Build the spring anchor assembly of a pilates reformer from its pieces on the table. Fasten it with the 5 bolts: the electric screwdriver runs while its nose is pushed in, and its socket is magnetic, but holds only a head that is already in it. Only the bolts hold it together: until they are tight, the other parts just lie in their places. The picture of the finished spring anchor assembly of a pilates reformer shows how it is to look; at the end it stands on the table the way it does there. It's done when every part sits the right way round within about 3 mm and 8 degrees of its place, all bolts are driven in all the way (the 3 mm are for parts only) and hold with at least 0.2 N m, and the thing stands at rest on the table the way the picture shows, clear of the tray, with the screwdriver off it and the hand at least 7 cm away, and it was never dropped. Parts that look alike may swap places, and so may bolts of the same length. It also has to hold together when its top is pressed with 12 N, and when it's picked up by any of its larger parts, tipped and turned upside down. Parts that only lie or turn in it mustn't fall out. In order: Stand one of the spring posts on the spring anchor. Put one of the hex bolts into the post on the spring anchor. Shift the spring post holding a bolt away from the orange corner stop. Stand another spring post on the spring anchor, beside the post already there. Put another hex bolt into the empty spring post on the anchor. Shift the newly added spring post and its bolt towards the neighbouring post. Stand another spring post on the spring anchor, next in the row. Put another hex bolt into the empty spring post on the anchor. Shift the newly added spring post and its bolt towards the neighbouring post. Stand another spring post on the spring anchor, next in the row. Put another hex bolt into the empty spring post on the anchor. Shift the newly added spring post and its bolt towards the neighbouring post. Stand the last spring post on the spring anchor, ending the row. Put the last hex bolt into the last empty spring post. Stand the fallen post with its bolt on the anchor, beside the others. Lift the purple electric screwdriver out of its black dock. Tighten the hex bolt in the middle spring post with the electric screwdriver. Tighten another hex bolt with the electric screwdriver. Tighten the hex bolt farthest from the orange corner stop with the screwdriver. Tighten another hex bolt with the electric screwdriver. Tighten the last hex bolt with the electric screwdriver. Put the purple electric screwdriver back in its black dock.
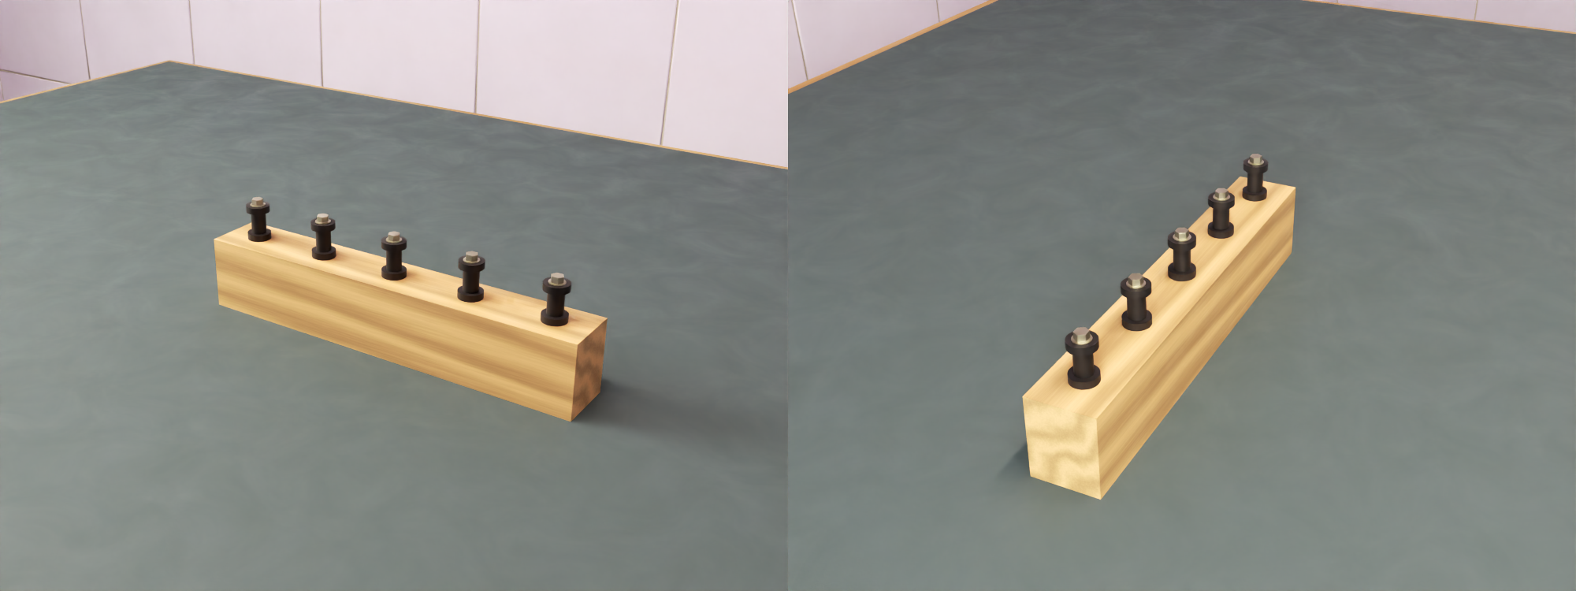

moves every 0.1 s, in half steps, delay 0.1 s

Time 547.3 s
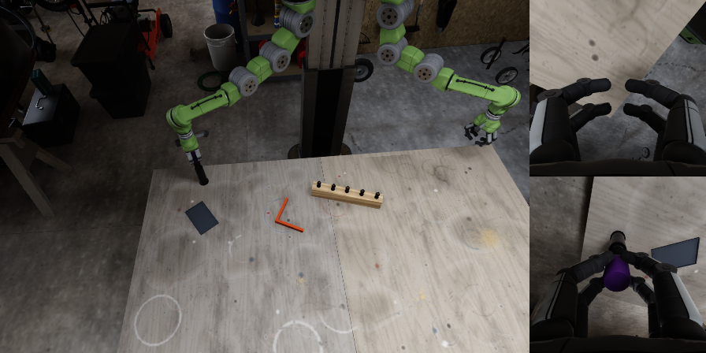C554 R402774475500600499538499407007t519488645i518511646m482512645r482487646e465711522 L720787491501600502445499584016t518516631i518484631m482484631r482516631e661721537

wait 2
R500490502
R500480502
R500466502
R500450502m500478489
R503438503
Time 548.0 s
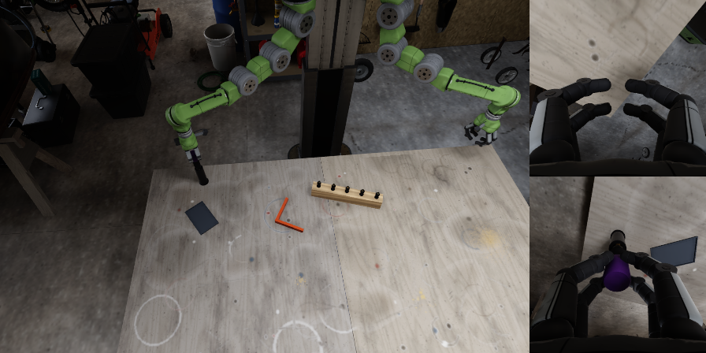C554 R401771475500600499538499407007t519488645i518511646m482512645r482487646e464709522 L720787491501600502445499584016t518516631i518484631m482484631r482516631e661721537

R503426503
R504422501
R502418500
R502424502
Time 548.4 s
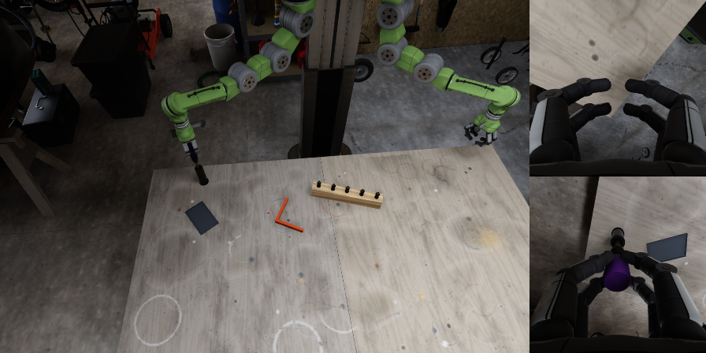C554 R401758475499600499538499407007t519488645i518511646m482512645r482487646e464704522 L720787491501600502445499584016t518516631i518484631m482484631r482516631e661721537

R503434503
R503452503
R501472504
hold
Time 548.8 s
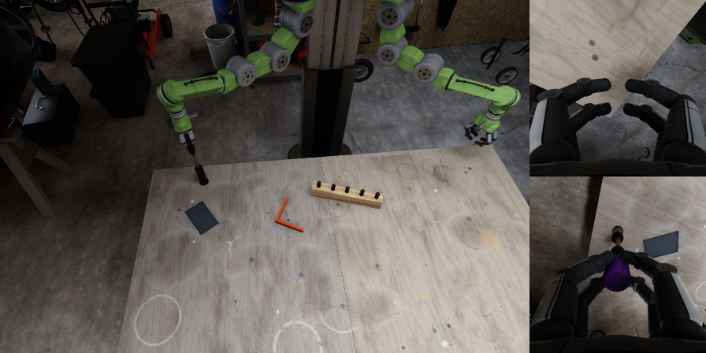C554 R402745475500600499538499407007t519488645i518511645m482512645r482487646e464697521 L720787491501600502445499584016t518516631i518484631m482484631r482516631e661721537

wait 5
Ri501477488m501478489
Ri501477488m501478489
Ri501477488m501478489
Ri501477488m501478489
Ri501477488m501478489r501525487
Ri501477488m501478489r501525487
Ri501477488m501478489r501525487
Ri501477488m501478489r501524488
Ri501477488m501478489r501524488
Ri501477488m501478489r501525488
Ri501477488m501478489r501525487
Ri501477488m501478489r501525487
Ri501477488m501478489r501524488
Ri501477488m501478489r501524488
Ri501477488m501478489r501524487
Ri501477488m501478489r501525487
Ri501477488m501478489r501525488
Ri501477488m501478489r501524488
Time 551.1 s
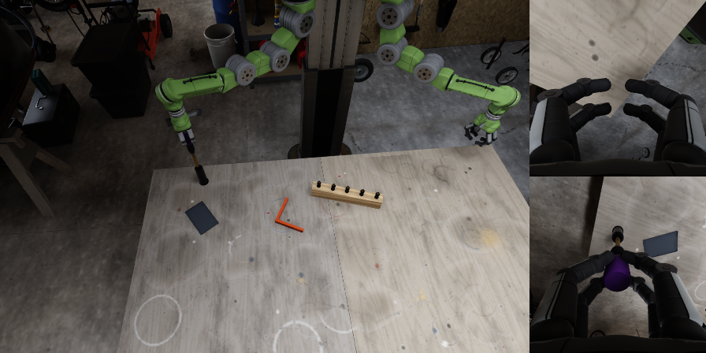C554 R402744475500600499538499407007t519488645i518511646m482512645r482487646e463696521 L720787491501600502445499584016t518516631i518484631m482484631r482516631e661721537

Ri501477488m501478489r501524488
Ri501477488m501478489r501524488
Ri501477488m501478489r501524488
Ri501477488m501478489r501524488
Ri501477488m501478489r501524488
Ri501477488m501478489r501524488
Ri501477488m501478489r501524488
Ri501477488m501478489r501524488
Ri501477488m501478489r501524488
Ri501477488m501478489r501524488
Ri501477488m501478489r501524488
Ri501477488m501478489r501524488
Ri501477488m501478489r501524488
Ri501477488m501478489r501524488
Ri501477488m501478489r501525488
Ri501477488m501478489r501525487
Ri501477488m501478489r501524487
Ri501477488m502478489r501524487
Ri502477488m502478489r502524488
Ri502477488m502478489r502524488
Ri502477488m502478489r502524488
Ri502477488m502478489r502524488
Ri502477488m502478489r502524488
Ri502477488m502478489r502524488
Ri502477488m502478489r502524488
Ri502477488m502478489r502524488
Ri502477488m502478489r502524488
R502496502i502477488m502478489r502524488
R518496496i502477488m502478489r502524488
R539496489i502477488m502478489r502524488e521518495
R562496482i502477488m502478489r502524488
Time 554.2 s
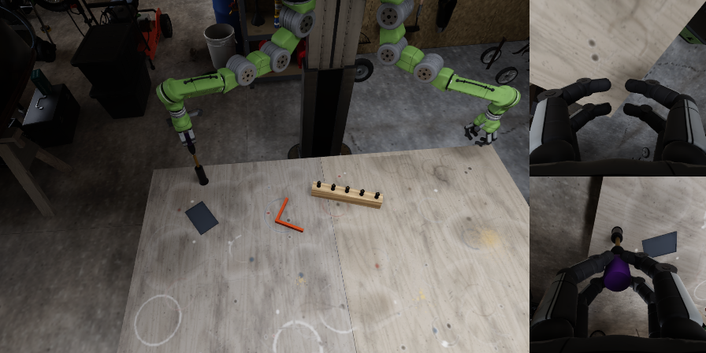C554 R403744474500600499538499407007t519488645i518511646m482512645r482487646e464696521 L720787491501600502445499584016t518516631i518484631m482484631r482516631e661721537

R579496476i502477488m502478489r502524488
R584496475i502477488m502478489r502524488
R585498477502500498500i502477488m502478489r502524488
R584496475i502477488m502478489r502524488
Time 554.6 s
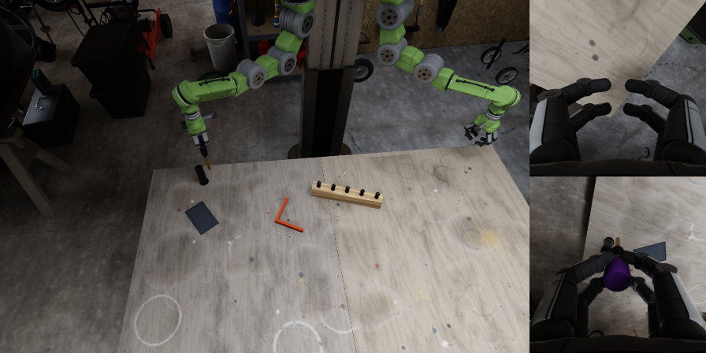C554 R419744469499600499538499407007t519488645i518511645m482511645r482487646e473701521 L720787491501600502445499584016t518516631i518484631m482484631r482516631e661721537

R581496469i502477488m502478490r502524488
R580496463i502477488m502478490r502524488
R579498459i502477488m502479490r502524488
R576498456t498514493i502477488m502479489r502524488
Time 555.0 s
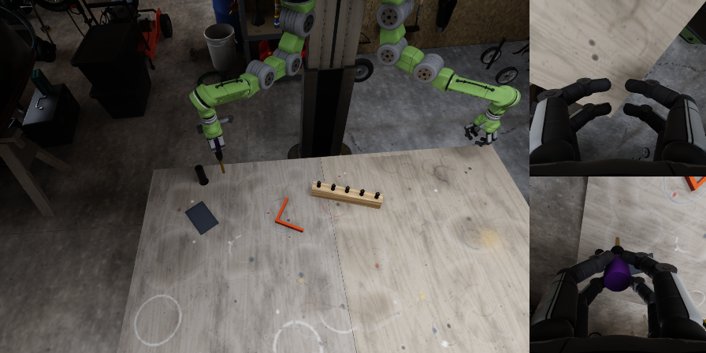C554 R435744462500600499538499407007t519488645i518511645m482511646r482487646e483702520 L720787491501600502445499584016t518516631i518484631m482484631r482516631e661721537

R573498453i502477488m502478489r502524488
R571498453i502477488m502478489r502524488
R572498455i502477488m502478489r502524488
R572500457i502477488m502478489r502524488
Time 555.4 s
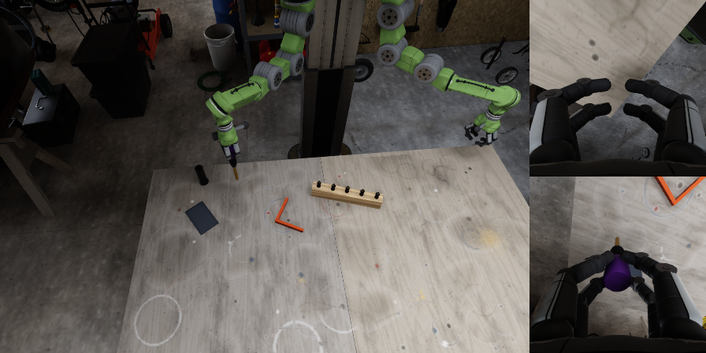C554 R450744452500600499538500407007t519488645i518511645m482511646r482487646e490701516 L720788491501600502445499584016t518516631i518484631m482484631r482516631e661721537

R575500458i502477488m502478489r502524488
R577500462i502477488m502478489r502524488
R580500463i502477488m502478489r502524488
R581498469i502477488m502478489r502524488
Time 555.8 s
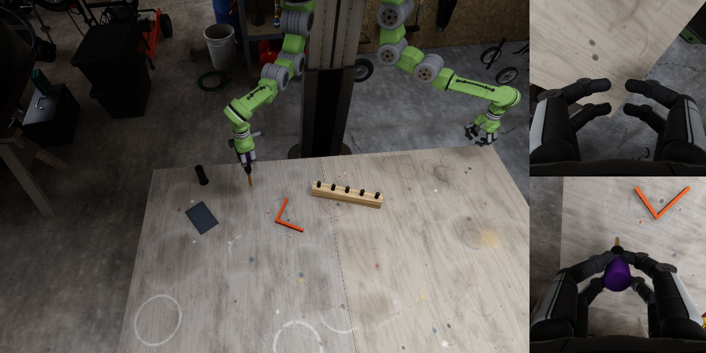C554 R466745443500600500538500407007t519488645i518511645m482511646r482487646e497700512 L720787491501600502445499584016t518516631i518484631m482484631r482516631e661721537

R583496475i502477488m502478489r502524488
R583498477i502477488m502478489r502524488
R581496476502500498500i502477488m502478489r502524488
R581496477i502477488m502478489r502524488
